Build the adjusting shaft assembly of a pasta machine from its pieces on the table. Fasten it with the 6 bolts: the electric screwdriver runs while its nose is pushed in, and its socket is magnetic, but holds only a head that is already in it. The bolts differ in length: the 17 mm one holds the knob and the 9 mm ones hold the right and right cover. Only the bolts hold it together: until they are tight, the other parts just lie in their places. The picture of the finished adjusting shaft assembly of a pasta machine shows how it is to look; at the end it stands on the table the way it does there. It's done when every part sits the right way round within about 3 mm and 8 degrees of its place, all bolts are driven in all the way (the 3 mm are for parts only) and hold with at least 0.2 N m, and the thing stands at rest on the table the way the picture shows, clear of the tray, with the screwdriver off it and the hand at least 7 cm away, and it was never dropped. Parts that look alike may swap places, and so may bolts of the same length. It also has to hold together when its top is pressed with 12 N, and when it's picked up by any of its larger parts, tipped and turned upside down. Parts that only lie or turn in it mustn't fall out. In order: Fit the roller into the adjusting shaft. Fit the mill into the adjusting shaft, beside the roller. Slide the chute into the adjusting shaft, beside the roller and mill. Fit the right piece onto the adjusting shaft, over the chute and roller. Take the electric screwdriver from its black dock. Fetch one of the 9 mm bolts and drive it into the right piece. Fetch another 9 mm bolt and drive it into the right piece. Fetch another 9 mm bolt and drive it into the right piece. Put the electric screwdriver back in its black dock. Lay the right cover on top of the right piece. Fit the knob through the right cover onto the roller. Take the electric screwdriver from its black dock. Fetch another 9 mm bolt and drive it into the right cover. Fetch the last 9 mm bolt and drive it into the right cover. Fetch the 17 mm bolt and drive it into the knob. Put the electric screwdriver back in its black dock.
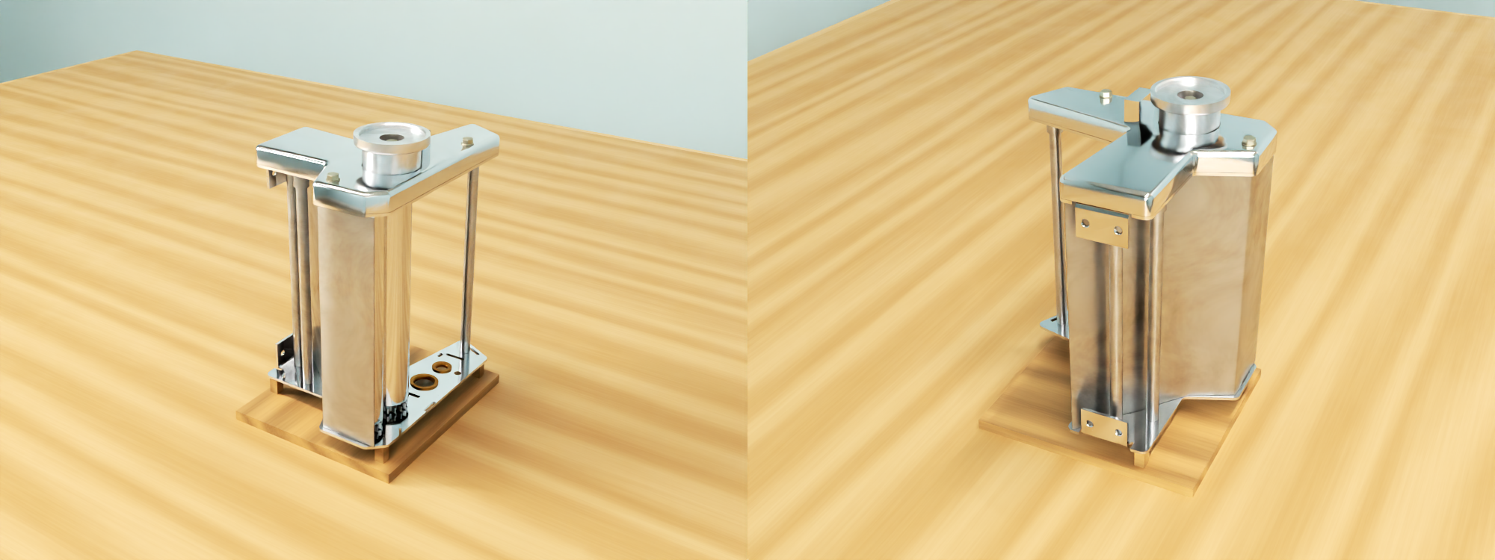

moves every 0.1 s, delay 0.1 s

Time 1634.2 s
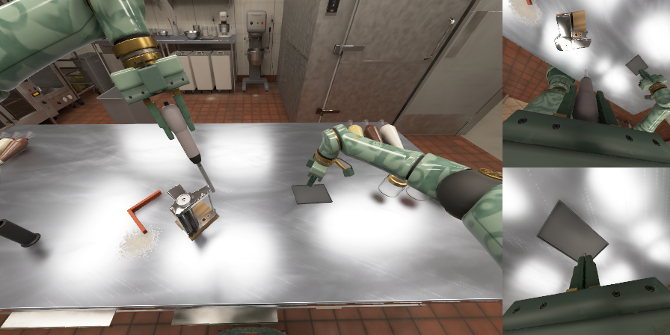C544 R558628354488599503449496414002e599559290 L465550326529594480585484551035e398523290 E500544

R493492491503481503500 L519499508495500492500
R492492491504481503500 L519500509495500492500
R493493491504482504500 L518500508495500492500
R493493491504482504500 L518500507495500492500
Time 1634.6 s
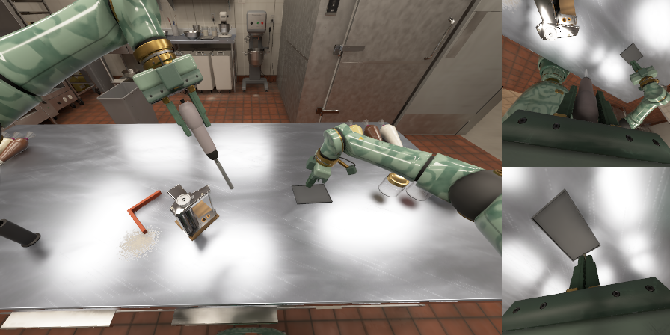C544 R555625350483598504475500403002e603558288 L473550329540588474583478552035e404526294 E500544

R493492492504482503500 L518500507496500492500
R493492491504482503500 L519500508496500492500
R492493491505482503500 L518499509495500492500
R493493491505482503500 L519499508495500492500
